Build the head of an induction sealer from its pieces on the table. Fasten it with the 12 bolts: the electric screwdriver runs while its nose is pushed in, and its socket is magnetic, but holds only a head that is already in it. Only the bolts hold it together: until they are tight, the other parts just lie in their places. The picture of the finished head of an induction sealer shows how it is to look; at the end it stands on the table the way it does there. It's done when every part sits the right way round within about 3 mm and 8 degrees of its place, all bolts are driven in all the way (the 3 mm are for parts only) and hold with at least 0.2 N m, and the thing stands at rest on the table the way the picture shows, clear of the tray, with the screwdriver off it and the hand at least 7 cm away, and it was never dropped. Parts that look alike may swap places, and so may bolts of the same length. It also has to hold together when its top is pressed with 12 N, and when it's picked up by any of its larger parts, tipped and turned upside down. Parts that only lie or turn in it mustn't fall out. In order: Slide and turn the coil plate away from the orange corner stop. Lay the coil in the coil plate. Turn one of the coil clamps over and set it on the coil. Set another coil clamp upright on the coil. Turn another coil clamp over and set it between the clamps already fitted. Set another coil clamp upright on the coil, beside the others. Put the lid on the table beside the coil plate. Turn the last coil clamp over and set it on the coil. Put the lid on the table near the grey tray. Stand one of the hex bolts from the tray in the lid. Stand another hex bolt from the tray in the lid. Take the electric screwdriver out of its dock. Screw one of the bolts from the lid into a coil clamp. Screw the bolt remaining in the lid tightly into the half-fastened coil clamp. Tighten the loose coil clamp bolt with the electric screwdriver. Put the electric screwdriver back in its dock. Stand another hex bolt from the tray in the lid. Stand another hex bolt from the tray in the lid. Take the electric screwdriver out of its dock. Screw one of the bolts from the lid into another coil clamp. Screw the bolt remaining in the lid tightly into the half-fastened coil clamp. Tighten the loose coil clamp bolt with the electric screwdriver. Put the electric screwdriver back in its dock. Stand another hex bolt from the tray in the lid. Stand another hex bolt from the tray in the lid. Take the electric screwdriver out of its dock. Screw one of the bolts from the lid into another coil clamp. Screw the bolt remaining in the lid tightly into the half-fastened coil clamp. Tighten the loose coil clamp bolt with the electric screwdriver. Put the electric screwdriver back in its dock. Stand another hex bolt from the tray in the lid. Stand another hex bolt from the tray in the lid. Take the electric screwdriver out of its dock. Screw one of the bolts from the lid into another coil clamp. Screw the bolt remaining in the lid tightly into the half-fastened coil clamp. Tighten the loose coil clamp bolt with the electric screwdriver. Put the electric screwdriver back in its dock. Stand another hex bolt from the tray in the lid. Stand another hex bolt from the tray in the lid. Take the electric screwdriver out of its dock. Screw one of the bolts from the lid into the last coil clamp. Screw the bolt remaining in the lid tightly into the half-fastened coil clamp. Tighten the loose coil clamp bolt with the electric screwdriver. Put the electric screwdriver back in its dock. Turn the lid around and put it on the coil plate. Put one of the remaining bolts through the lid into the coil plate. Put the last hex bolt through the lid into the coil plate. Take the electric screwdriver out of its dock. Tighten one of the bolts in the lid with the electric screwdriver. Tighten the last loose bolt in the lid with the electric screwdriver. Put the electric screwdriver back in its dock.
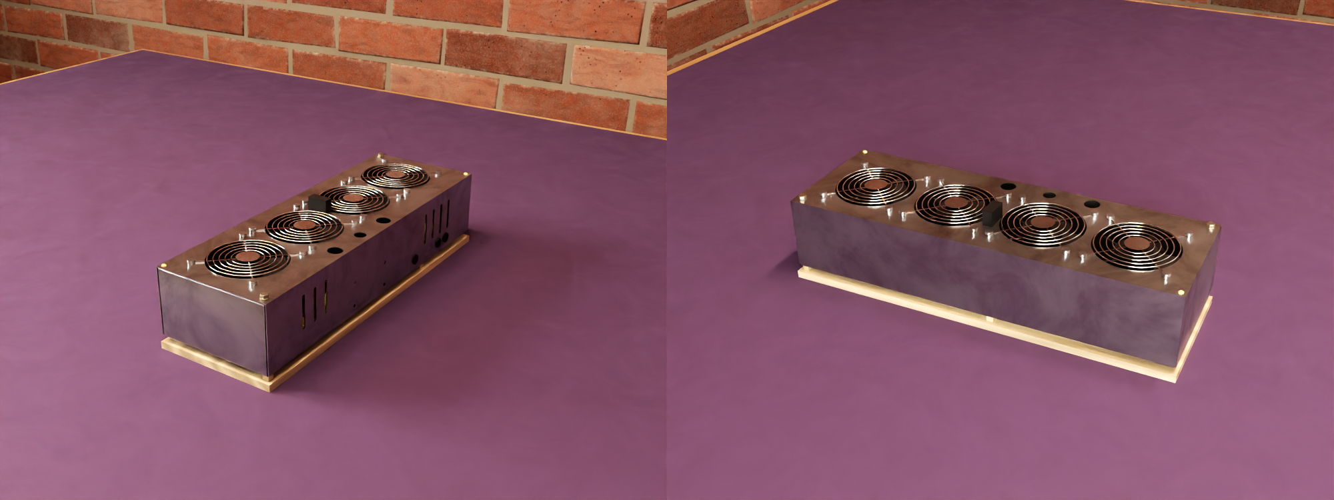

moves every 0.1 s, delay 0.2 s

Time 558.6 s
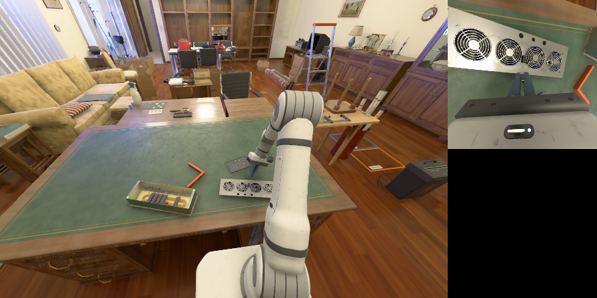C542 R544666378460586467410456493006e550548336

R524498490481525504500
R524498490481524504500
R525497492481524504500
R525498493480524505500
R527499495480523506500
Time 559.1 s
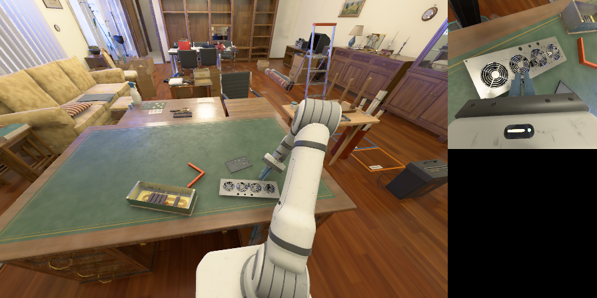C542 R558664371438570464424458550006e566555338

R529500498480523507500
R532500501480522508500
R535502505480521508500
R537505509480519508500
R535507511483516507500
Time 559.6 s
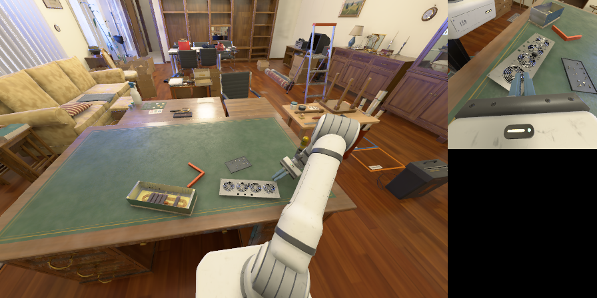C542 R572664369418549471455475585006e581565338

R531507511486513506500
R523505508490509505500
R515504506495505503500
R507503504498502501500
hold
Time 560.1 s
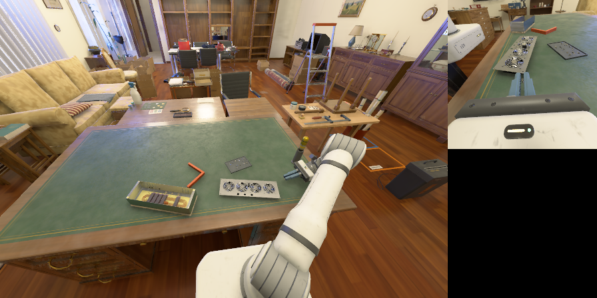C542 R588667374407532482479496598006e597584338

R500500500
hold
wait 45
R499500499
R496500498
R490500497
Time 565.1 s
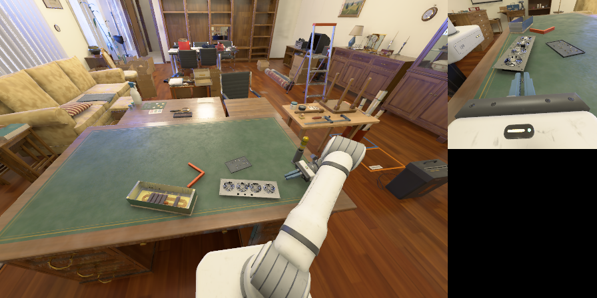C542 R589667375407532482480496598006e597585339

R483499496
R479500494
R477501493
R479502494
R484502496
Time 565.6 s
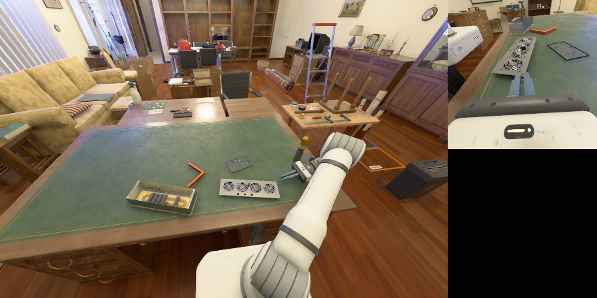C542 R582667373407532482480497598006e595581339

R490502497
R495502498
R498501499
R499500500
hold
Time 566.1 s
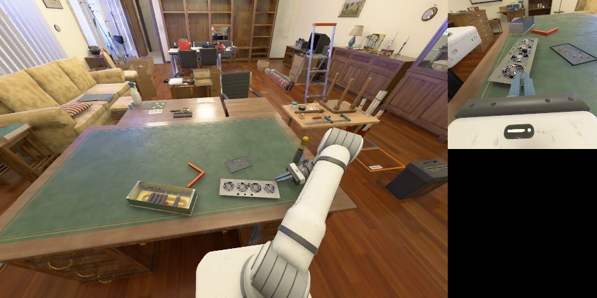C542 R574668371407532482480497598006e592578340

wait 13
R500500500
R500501500
R500501501
R500502501
hold
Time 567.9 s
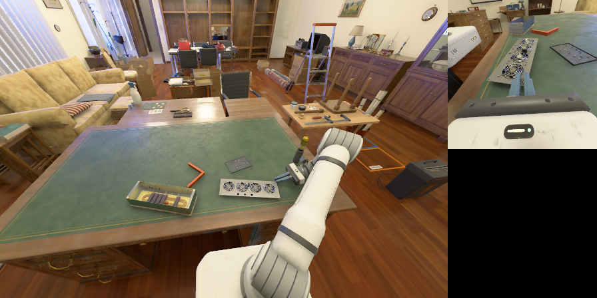C542 R574669371407532482480497598006e591578340

R500501499
R500501499
R500502500
hold
R499501500
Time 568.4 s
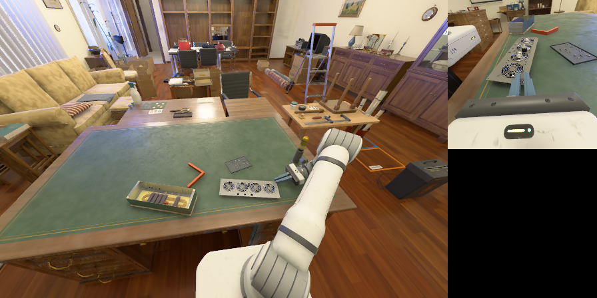C542 R574670371407532482480497598006e592579340

R499501500
R500501500
R500502500
hold
R500501500
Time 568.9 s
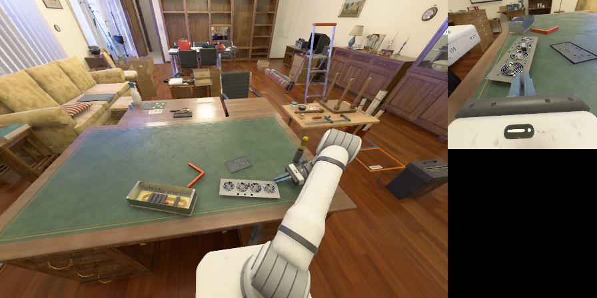C542 R574670371407532482480497598006e592580340

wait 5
R500500500500500500507
hold
hold
hold
hold
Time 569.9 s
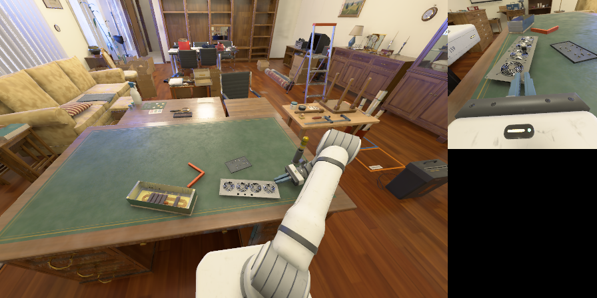C542 R574671371407532482480497598013e592580340

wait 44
R501498500
R502496501
R500493504500500497500
R495490507501500493500
R486488510502500487500
R478489513502500482510
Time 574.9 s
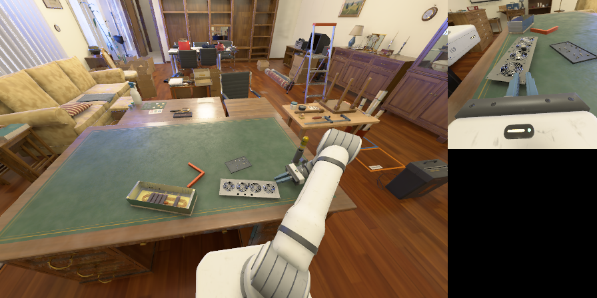C542 R574669372408534482480497598013e591579340

R469492516503500478500
R463496518504501475500
R461499519505501473500
R461501520505500472500
R462503521504501471500
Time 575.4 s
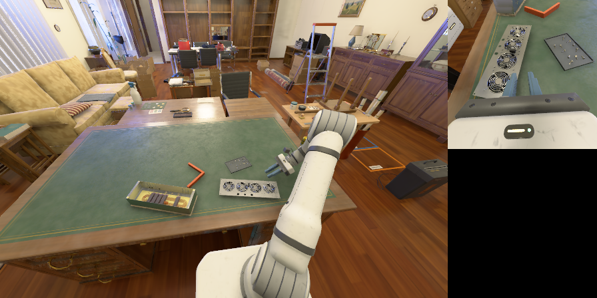C542 R558664380428568486480499598023e568555337

R465505520504501472500
R466505520505501473500
R467506521506501474500
R468507520506501476500
R470509518505501479500
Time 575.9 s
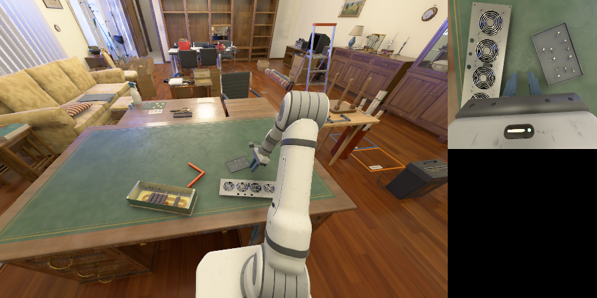C542 R539666390467594492482502598023e547546335

R475509515505501483500
R479507513504501486500
R486505509503500490500
R491504506503500494500
R496502503502500497500
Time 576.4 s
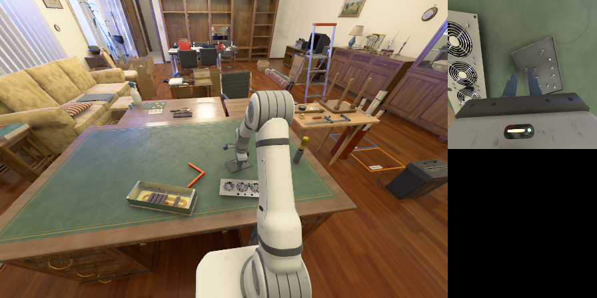C542 R524670398503600501483499599023e529547337

R498500500
hold
hold
hold
hold
hold
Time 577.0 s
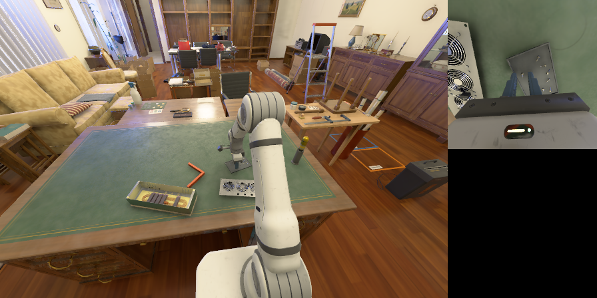C542 R521671400509600504483498599023e526548337

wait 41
R500500500500500500497
hold
R500501499500500500497
R500504498500499500497
R499506498500498500497
R499507499500498500497
R499507500500499500497
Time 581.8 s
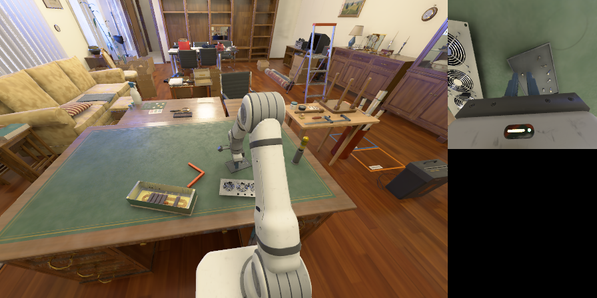C542 R521672400509600504482498598017e526548337

R500507500500499500497
R500507500500499500497
R500505500
R500503500
hold
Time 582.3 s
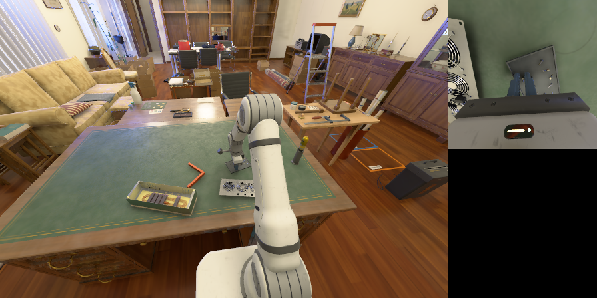C542 R520676399509600504480498598010e525551340

hold
R500500500500500500497
hold
hold
hold
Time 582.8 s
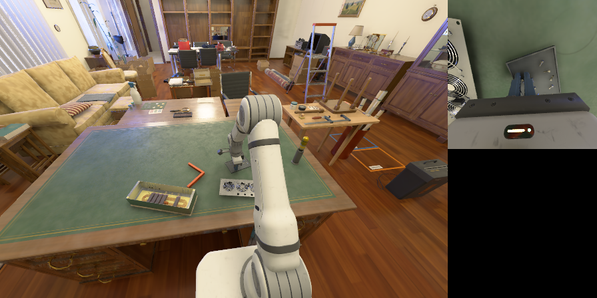C542 R520677399509600504480498598007e525551340

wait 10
R500499500
R500496499
R500493499499500500500
R499490498497499502500
R498490497495498505500
R497491493491495510500
R495494490487493514500
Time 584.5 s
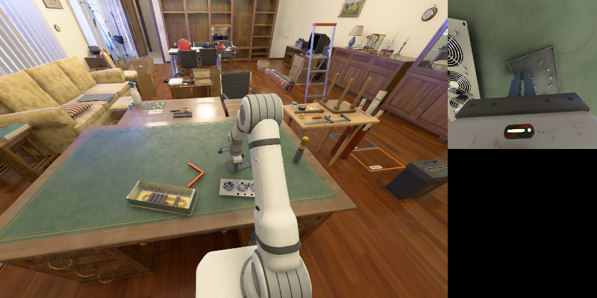C542 R520674399508600502479500598007e526550339

R492496489485491520500
R489497489484489524500
R488496488484489527500
R488496488484490528500
R489496489485491528500
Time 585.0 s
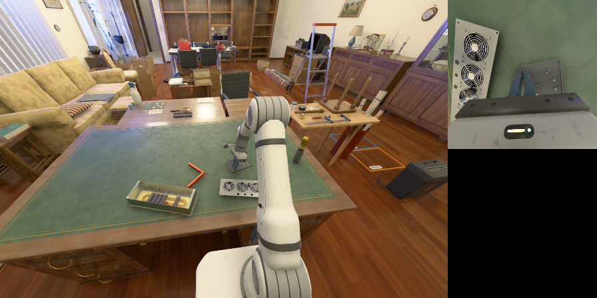C542 R518670395480595478463513592007e532554343

R490495489486491529500
R491494489487492530500
R492493489488493529500
R493494491490495526500
R494495493491496522500
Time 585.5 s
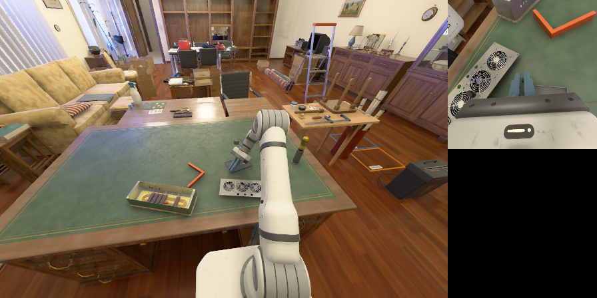C542 R513668390443564449441510580007e540570354

R497496495494498517500
R499498497496499511500
R500499498
R500500500499500501500
hold
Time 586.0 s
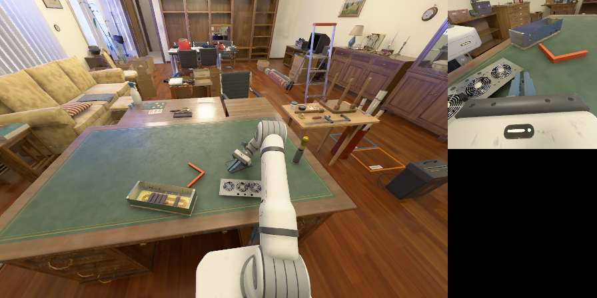C542 R512667387428532438434497575007e544583361

R500500499
hold
hold
hold
hold
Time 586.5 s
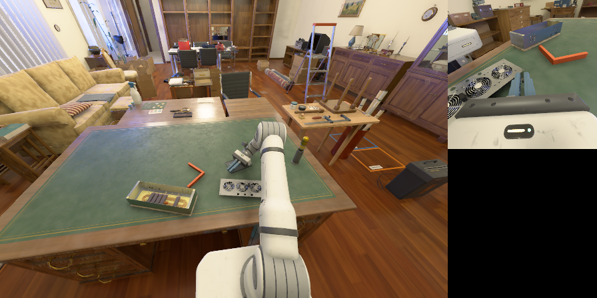C542 R512667387428532438434497575007e544584361

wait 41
R499500499
R496500496
R493500493
R489500489
R486500486
R484501484
R485502485
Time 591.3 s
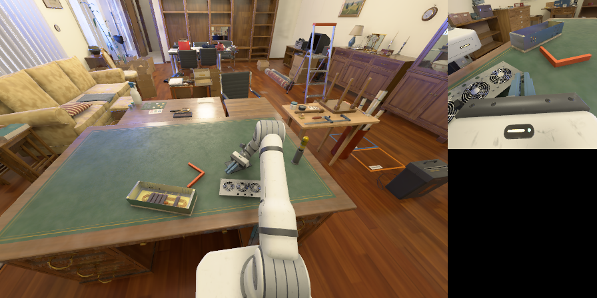C542 R507667382428532438434497575007e541580359

R488502488
R491501492
R495501495
R498501497
R499501499
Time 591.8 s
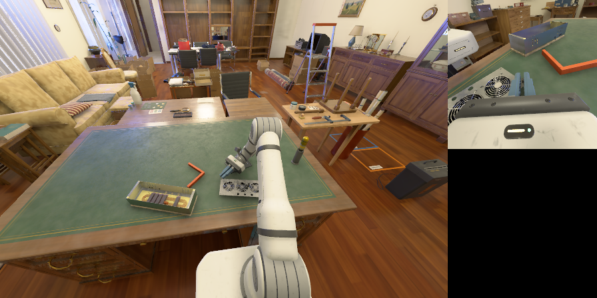C542 R501668377428532438434497575007e538578358

hold
hold
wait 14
R501501501
hold
R500502501
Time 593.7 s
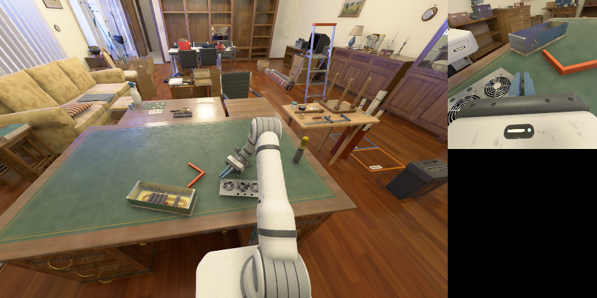C542 R501668377428532438434497575007e538578358

hold
R500502501
hold
R500501500
R500501500
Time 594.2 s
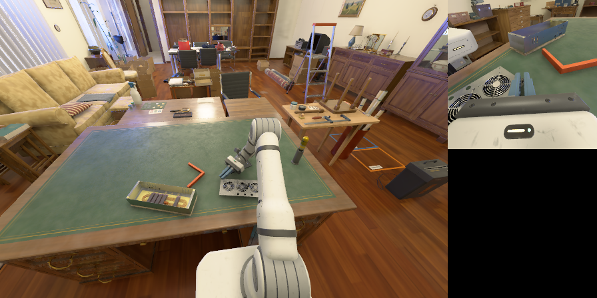C542 R501669377428532438434497575007e538579359

R500501500
R500501500
R500502499
R500502499
R500502499
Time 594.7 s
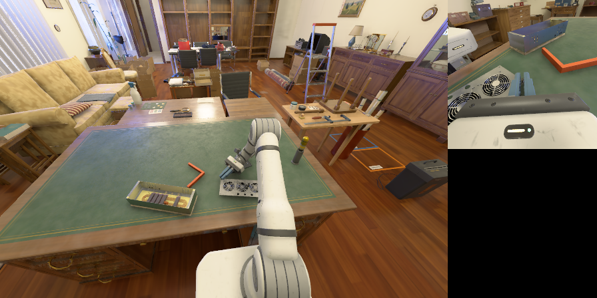C542 R501670377428532438434497575007e538579359

hold
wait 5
R500500500500500500507
hold
hold
hold
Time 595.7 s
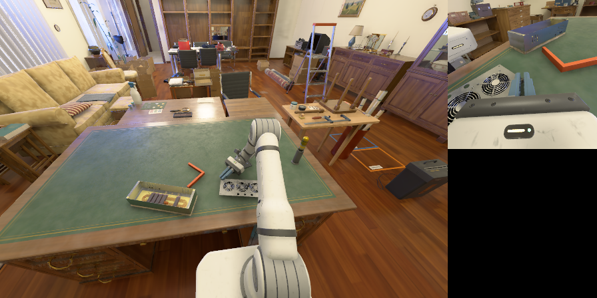C542 R501671377428532438434497575007e538580359

hold
hold
hold
hold
hold
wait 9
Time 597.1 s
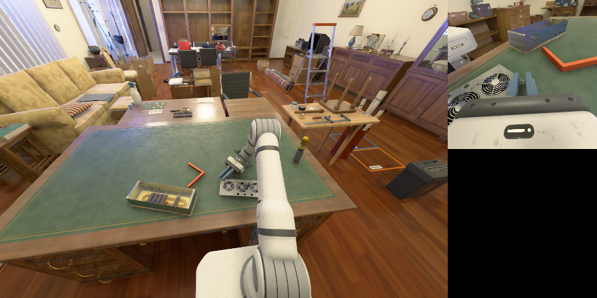C542 R501671377428532439434497575014e538580359

hold
hold
hold
hold
hold
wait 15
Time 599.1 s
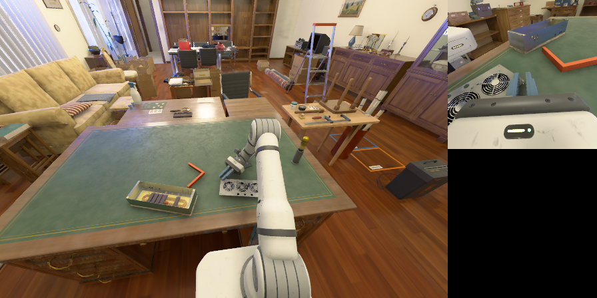C542 R501671377428532439434497575014e538580359

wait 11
R502497501
R505494503501500500500
R510487505503500500500
R515481508505500499500
R524475510508500498500
R531471512512500497540
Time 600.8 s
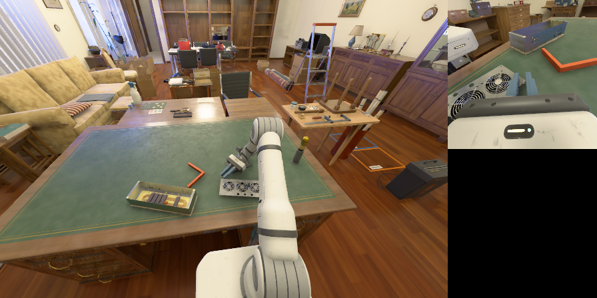C542 R504667379428534439434495575014e539578358

R536470512514499496540
R539471513515499495540
R541472514516499494540
R542472515516499493540
R543474515516498492535
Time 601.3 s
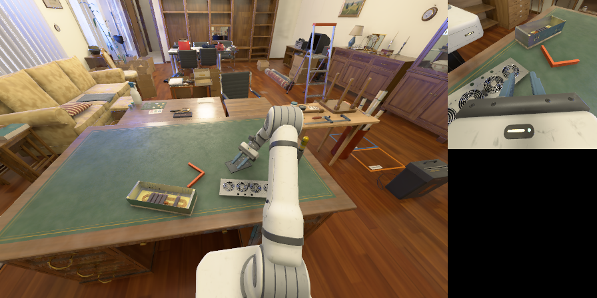C542 R522652385431553450433482572037e547563349

R544477514516498492500
R546479514516498491500
R547480514515497490500
R548481515514497490500
R549482516514497489500
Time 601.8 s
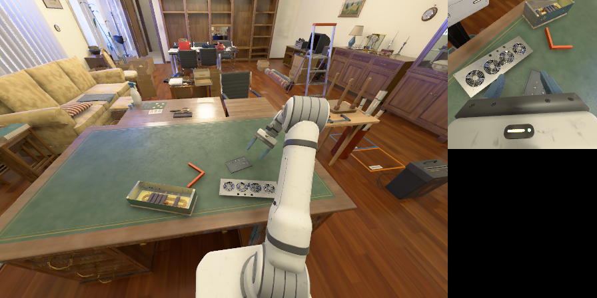C542 R549638394444577469426471561076e555550337

R549483516513496488500
R549483516512496488500
R551485517512496488500
R552486517511496488500
R552488517510495487500
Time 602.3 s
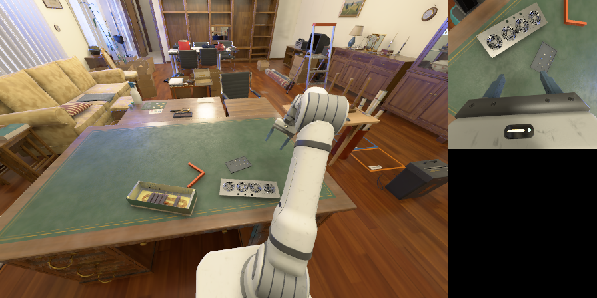C542 R576628403464592487417474549076e561547332

R552490517509495486500
R552494518508495486500
R551497517507495487500
R546501514505495489500
R540503510504496490500
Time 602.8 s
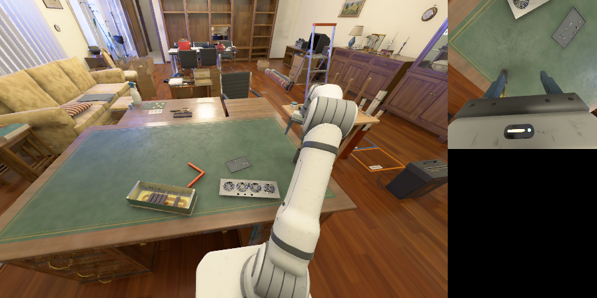C542 R602623412485599499409487539076e566550333

R529505507503497492500
R518504504501498495500
R509502502
hold
hold
